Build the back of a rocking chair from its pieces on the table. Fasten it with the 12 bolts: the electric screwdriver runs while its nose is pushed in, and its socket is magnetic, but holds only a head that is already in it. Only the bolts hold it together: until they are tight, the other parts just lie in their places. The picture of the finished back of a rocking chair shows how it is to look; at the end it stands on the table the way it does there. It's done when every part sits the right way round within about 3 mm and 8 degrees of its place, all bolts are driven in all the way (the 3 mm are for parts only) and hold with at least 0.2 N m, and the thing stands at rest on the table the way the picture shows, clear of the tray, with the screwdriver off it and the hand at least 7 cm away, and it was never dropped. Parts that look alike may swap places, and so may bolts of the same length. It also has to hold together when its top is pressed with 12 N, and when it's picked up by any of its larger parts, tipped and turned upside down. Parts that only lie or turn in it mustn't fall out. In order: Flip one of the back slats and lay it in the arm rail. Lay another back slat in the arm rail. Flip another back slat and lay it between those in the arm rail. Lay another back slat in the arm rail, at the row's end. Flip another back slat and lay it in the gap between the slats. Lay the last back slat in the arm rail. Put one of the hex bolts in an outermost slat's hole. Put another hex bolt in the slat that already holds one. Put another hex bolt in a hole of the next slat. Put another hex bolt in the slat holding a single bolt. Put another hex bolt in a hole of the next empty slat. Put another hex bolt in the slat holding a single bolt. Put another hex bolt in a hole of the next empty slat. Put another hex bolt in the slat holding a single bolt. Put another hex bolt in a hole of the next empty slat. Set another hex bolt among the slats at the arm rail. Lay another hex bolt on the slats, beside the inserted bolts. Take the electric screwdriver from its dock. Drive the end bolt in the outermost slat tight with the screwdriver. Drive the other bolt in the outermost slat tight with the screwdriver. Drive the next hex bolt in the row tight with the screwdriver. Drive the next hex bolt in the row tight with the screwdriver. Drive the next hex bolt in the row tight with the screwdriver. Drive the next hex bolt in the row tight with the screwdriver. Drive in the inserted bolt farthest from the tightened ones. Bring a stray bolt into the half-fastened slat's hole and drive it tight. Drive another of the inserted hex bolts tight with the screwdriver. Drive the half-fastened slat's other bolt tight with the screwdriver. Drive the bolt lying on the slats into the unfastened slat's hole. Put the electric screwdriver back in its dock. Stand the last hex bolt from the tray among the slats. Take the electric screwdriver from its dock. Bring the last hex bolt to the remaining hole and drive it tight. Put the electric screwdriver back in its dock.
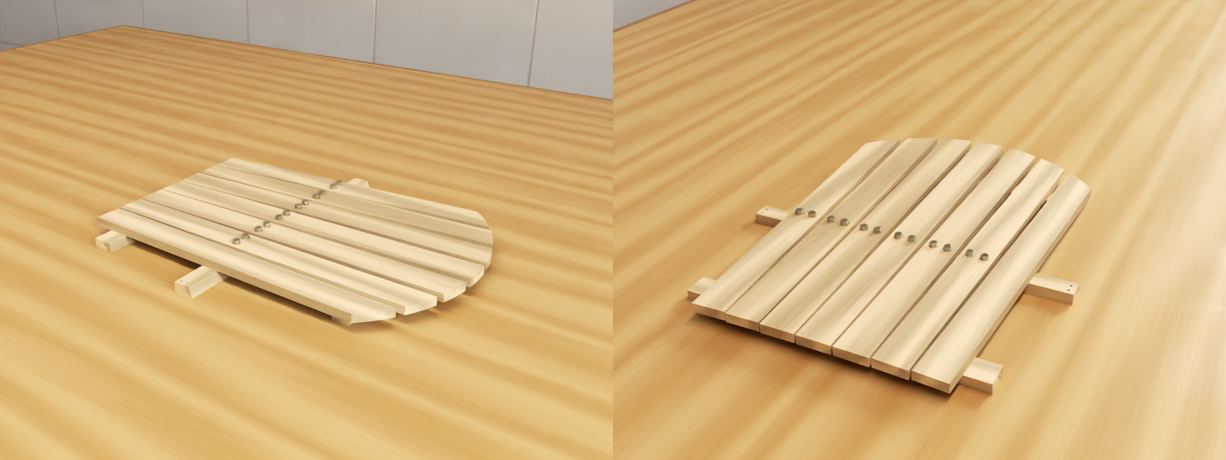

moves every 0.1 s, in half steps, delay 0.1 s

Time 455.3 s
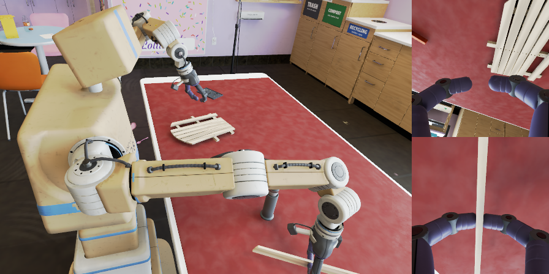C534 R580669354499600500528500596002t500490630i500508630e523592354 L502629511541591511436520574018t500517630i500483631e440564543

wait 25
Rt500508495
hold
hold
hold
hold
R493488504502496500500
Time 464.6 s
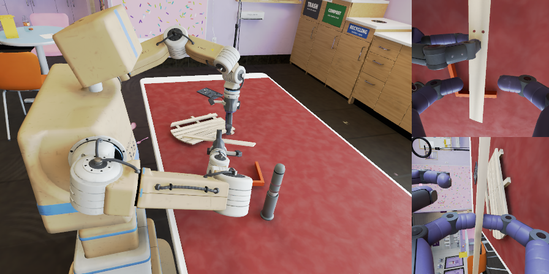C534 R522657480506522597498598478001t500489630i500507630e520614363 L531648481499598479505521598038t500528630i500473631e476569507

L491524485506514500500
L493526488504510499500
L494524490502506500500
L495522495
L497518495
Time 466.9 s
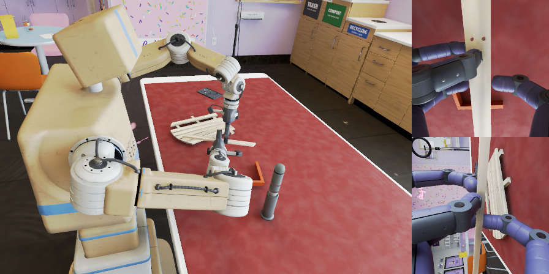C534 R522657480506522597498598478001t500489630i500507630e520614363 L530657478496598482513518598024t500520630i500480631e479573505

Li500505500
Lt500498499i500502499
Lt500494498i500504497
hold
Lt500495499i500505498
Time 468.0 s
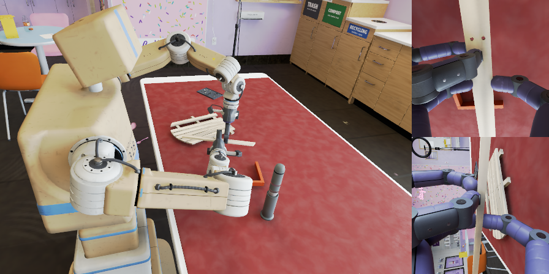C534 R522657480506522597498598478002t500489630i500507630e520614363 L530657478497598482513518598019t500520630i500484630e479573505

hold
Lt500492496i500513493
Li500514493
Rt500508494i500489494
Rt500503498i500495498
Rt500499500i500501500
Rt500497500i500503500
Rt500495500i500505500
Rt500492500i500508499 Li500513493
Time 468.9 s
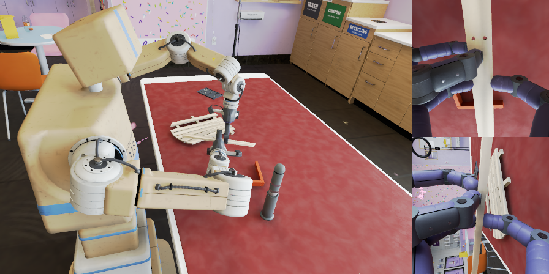C534 R522657480506522597498598478004t500488630i500509631e520614363 L530657478497598482513518598019t500520630i500484631e479573505

Rt500496500i500508500
Ri500505501
hold
hold
R497496495i500499500
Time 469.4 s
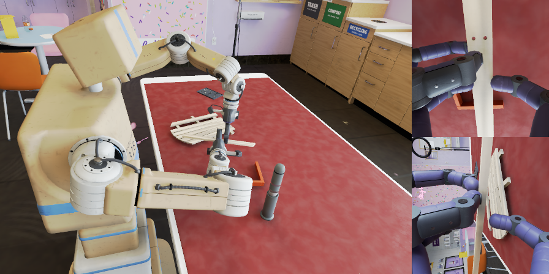C534 R522657480506522597498598478019t500482630i500517631e520614363 L530657478497598482513518597018t500520630i500485631e479573505

R495492478
R494488457
R494484443
R494482443500498500500
R495488462
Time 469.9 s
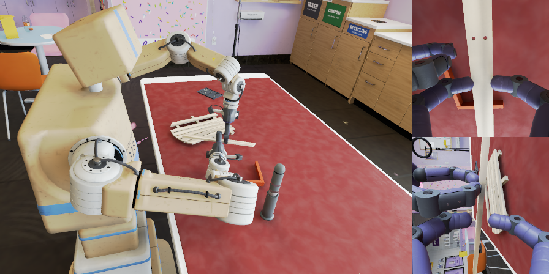C534 R521656473507522597499598478018t500482630i500517631e521612356 L530657478497598482513518597018t500520630i500485631e479573505

R497494487
hold
hold
hold
hold
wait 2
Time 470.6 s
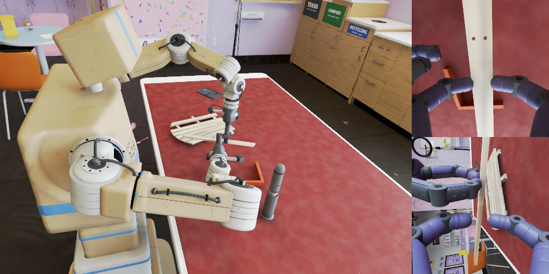C534 R521654468506522597499598478018t500482630i500517631e522610351 L530657478497598482513518598018t500520630i500485631e479573505

hold
hold
Lt500491495
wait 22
Li500512494
hold
hold
hold
hold
Li500513493
hold
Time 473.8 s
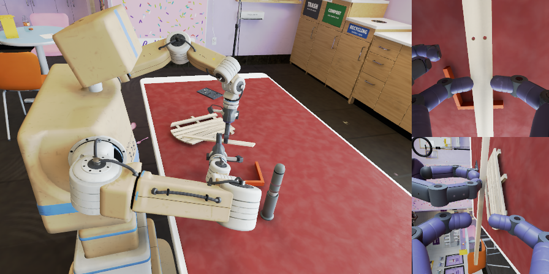C534 R521654468506522597499598478018t500482630i500517631e522610351 L530657478497598482513518598018t500519630i500485631e479573505

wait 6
R501496490496502499500 L493498504500504498500
R502492476492504500500 L489500512500512498500
R506484452484508500500 L483500525501522496500
R512474429476510498500e507424448 L478502540501534494500
R517468407469512498500 L472504553502544492500
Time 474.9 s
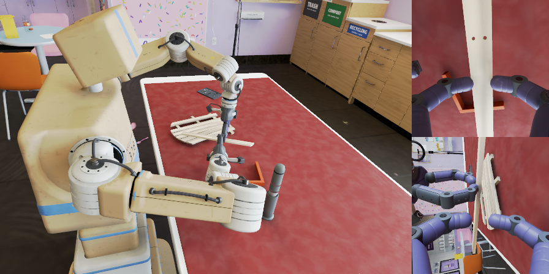C534 R522653461510530595498595470018t500482630i500517631e523606347 L528657482497599483525517595018t500519630i500485631e477572507

R518470397465516499500 L468508560502552490500
R519466391463516499500 L468508562502556490500e479498544
R521464386461516498500e469400436 L465510563502558492500e480510547
R521464386459518500500 L465510565502558492500e480514547
R520466388459518500500 L465510563502556492500e477514542
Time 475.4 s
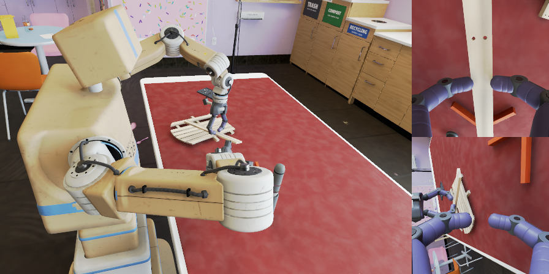C534 R527646435522554581494584446018t500482630i500517631e519581328 L521660496497599486564513576018t500519630i500485631e471571520

R520464388459518498500 L465508565504558493500
R517470391459518500500 L468508562504556493500e477510533
R519470391459518500500e459452473 L470508562504558493500
R524470390459518500500 L467510566504558493500e473516534
R527470387459518500500 L467510564503558495500
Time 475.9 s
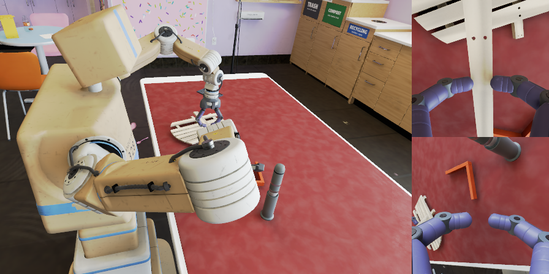C534 R533639406533577554484561422018t500482630i500517631e506561317 L513663513497599489594506533018t500519630i500485631e463573531

R524468389459518498500e469468490 L467508564503556495500e474514530
R520472398463516499500 L468508562503556495500
R518476405465516499500 L467510564503558495500e475514527
R512480427471514499500 L468510562503558495500
R508482451480510499500 L468512560503558495500
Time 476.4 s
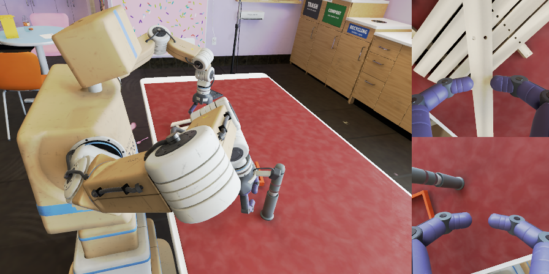C534 R539632375540590519471532410018t500482630i500517631e497554312 L504666532498600493597501476018t500519630i500485631e455576540

R503488472 L466510560505558495500e474514520
R501494490496502501500 L464508559505556497500
L464510561505558497500e475516518
R498498500498500500500 L466512561503558497500
L470518554502550499500e484520514
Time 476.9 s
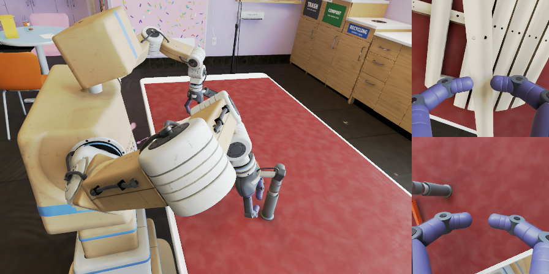C534 R540630370540591511468525409018t500482630i500517631e496552313 L495670549499600497572499430018t500519630i500485631e446579546

L476520546504540499500
L484526531504528499500
L490528514502516499500
L495524505e503524503
L498516500
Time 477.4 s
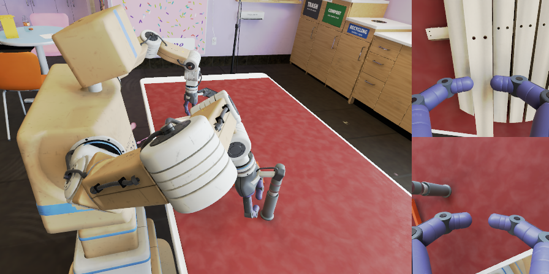C534 R540630370540591511468525409018t500482630i500517631e496552313 L490677558499600499550500413018t500519630i500485631e443584548

L499508498500500500500
L499502498
hold
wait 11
L499498498
L500508498502502499500
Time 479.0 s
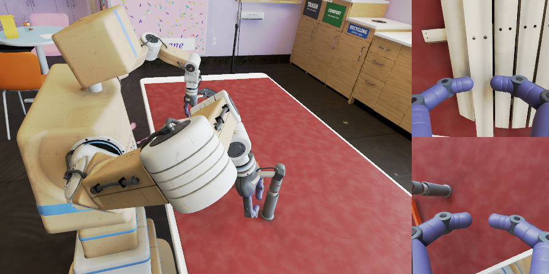C534 R540630370540591511468525409018t500482630i500517631e496552313 L490679558499600499550500413018t500519630i500485631e443586549

L502518499505502497500e504520501
L503522497505500497500
L502520499505500497500
L500510498
hold
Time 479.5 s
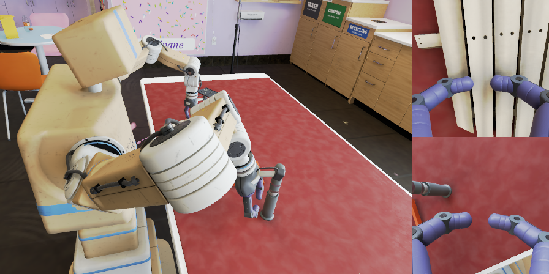C534 R540630370540591511468525409018t500482630i500517631e496552313 L491684558500600502549501413018t500519630i500485631e444590549

hold
L499496498
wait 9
L498498500
hold
hold
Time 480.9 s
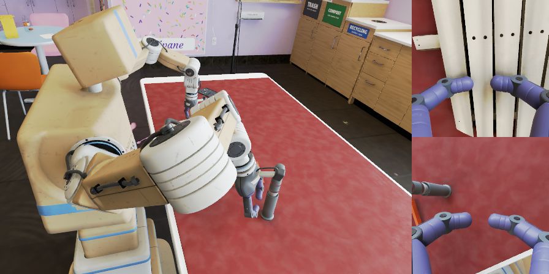C534 R540630370540591511468525409018t500482630i500517631e496552313 L491685558501600502549502413018t500519630i500485631e443590549

L498496500
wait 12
L499498498
L499500498
hold
hold
hold
hold
hold
hold
Lt500493496i500511495
Lt500497498i500505498
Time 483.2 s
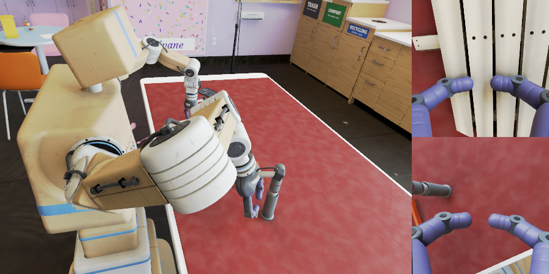C534 R540630370540591511468525409018t500482630i500517631e496552313 L491685558501600502549502413018t500519630i500485631e444590549

Lt500501500i500499500
Lt500503500i500497500
Lt500505500i500495500
Lt500503500i500494500
Lt500501500
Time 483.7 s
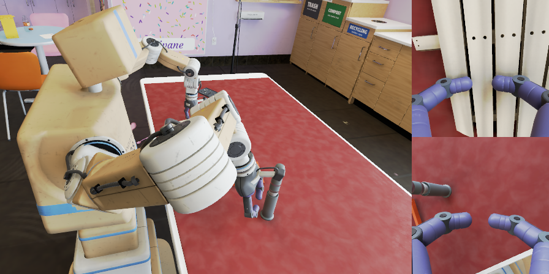C534 R540630370540591511468525409018t500482630i500517631e496552313 L491685558501600502549502413023t500522630i500482631e444590549

Lt500499500
hold
hold
L499496498t500503500i500497500
L499480498t500505500i500494500
L499462498
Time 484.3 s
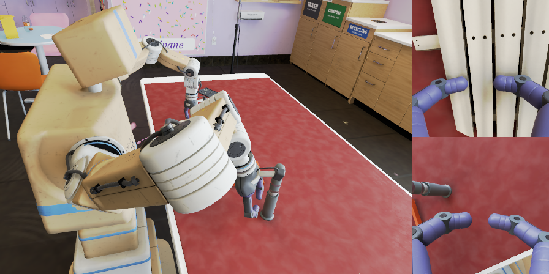C534 R540630370540591511468525409018t500482630i500517631e496552313 L491685558500600502549502413030t500524630i500477631e444590549

L498452500
L500450500
L499466498
L499484498
hold
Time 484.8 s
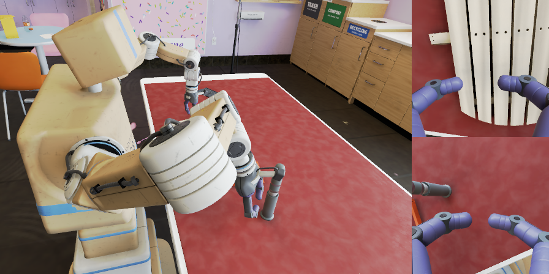C534 R540630370540591511468525409018t500482630i500517631e496552313 L491675558501600502549502413038t500528630i500473631e442585549

hold
hold
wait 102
R496494499e508506500 L496494499
R496484499e515510498 L496486499e502502500
R496472499e522506495 L496472499
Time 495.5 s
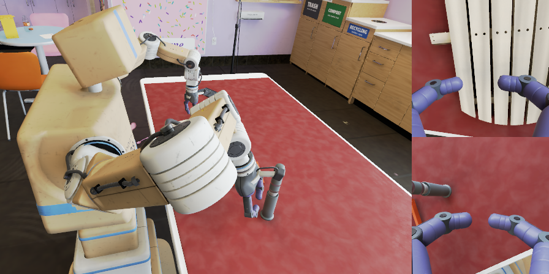C534 R540630370540591511468525409018t500482630i500517631e496552313 L491675558501600502549502413038t500528630i500473631e442585549

R496458499e524494496 L499458498
R499448498e523482498 L499446498
R499442498e523474500 L497438497
R499436498e522466502 L499434498e502464500
R498432500e520454503 L499432498e504464501
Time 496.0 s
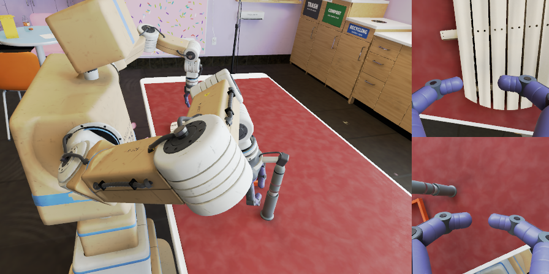C534 R540618370540591511468525409018t500482630i500517631e501550311 L491664558501600503549502413038t500528630i500473631e441576549

R498434500e516444502 L496434499e506454500
R498440500e514438502 L499438498e509450498
R497448497e515442500 L499446498
R497462497e517454498 L499462498
R499476498e517468498 L499476498e508492500
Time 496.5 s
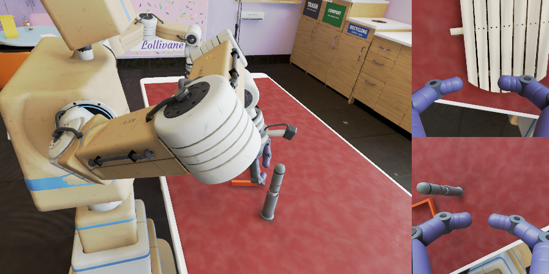C534 R540602371540591511468525409018t500482630i500517631e501538312 L491648558501600502549502413038t500528630i500473631e440565549

Re515484500
Le504510499
Re504500501
hold
L499492498
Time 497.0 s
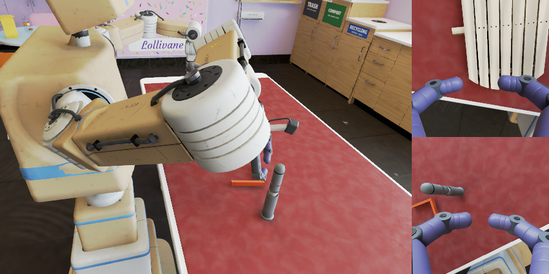C534 R540600370540591511468525409018t500482630i500517631e503534312 L491646558500600502549502413038t500528630i500473631e441564549

hold
hold
hold
B500505497
B500517491
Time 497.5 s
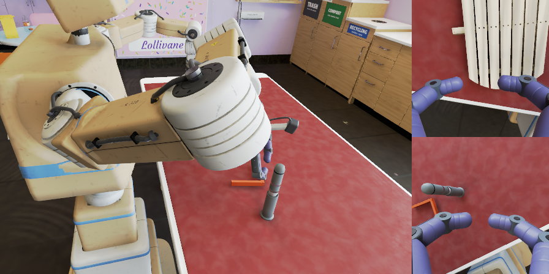C534 R540600370540591511468525409018t500482630i500517631e503534312 L491645558500600502549502413038t500528630i500473631e441563550

B500531483
B501543476
B501553470
B501558467
B502560466
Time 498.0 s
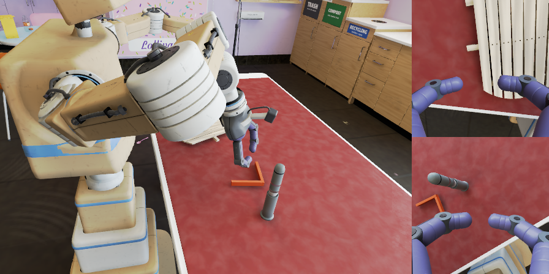C534 R531600382541591508461525411018t500482630i500517631e492533324 L498645573501600502542502409038t500528630i500473631e446563565

B502556469
B501548474
B500536480
B500521488
B499510495
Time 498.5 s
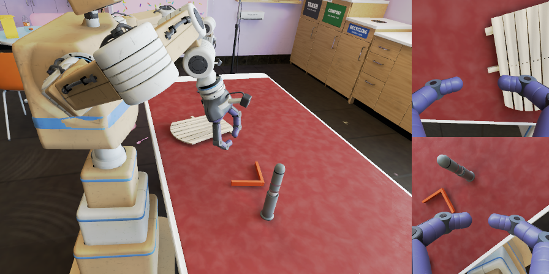C534 R522600396542591503453525416018t500482630i500517631e476534342 L507646589501600502533502406038t500528630i500473631e456563588

B498512494
B496522487
B494535480
B493544475
B492551471
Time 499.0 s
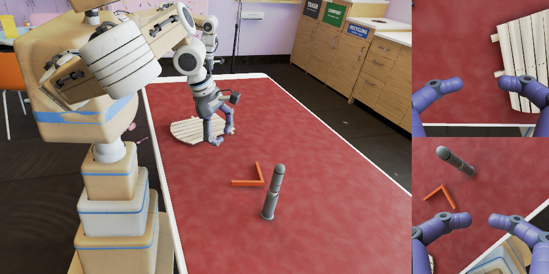C534 R516600402542591502449525418018t500482630i500517631e469534351 L510645596501600503528502404038t500528630i500473631e458563597

B492554469
B492555469
B492551471
B493543476
B494533482
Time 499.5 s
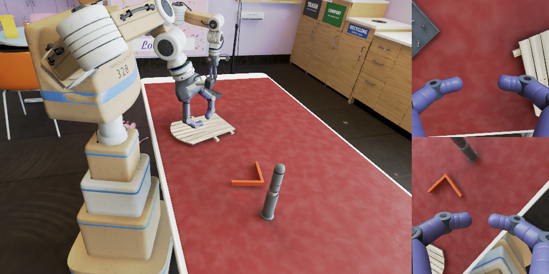C534 R504600419542591497440525424018t500482630i500517631e451534373 L519645612501600502518502402038t500528630i500473631e467563618

B497519489
B498509495
B497510495
B493519489
B489530483
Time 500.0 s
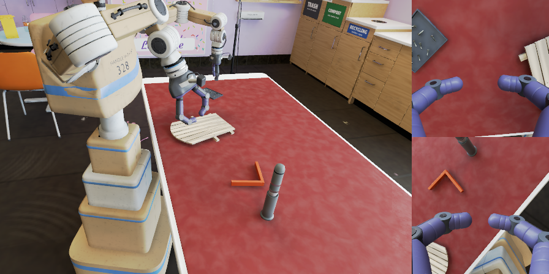C534 R500600423541591496437525427018t500482630i500517631e444534382 L522645616501600503514502401038t500528630i500473631e471563627

B486539478
B485546474
B484550472
B483551471
B483549472
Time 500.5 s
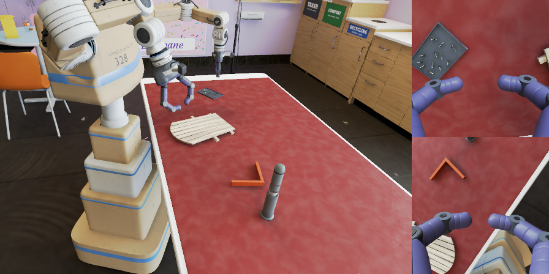C534 R487600440541591492431525432018t500482630i500517631e429534402 L526645631502600502505502400038t500528630i500473631e476563643

R496498499 B485544476
B488535481
B492524487
B496513493
hold
